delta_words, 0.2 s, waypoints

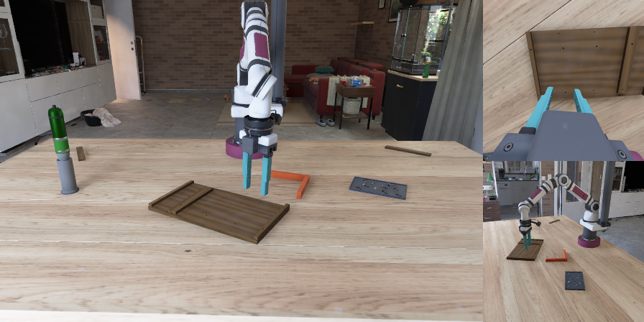R 33 340 758, -3 100 4, -78 -5 62, 42. Camera 410, 0 34 94, 100 0 0

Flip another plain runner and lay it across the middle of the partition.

R left 47 up 7 away 26 tipaway 3 cw 8 tipleft 2
